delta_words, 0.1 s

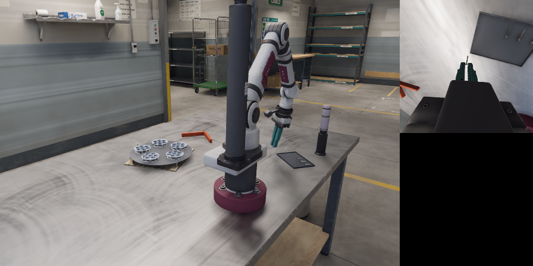R 324 454 1157, -14 98 15, 32 19 -93, 6. Camera 510, 0 33 94, 100 1 0

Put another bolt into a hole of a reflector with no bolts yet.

R left 49 up 13 away 11 tipaway 3 ccw 1 tipleft 10 close 1
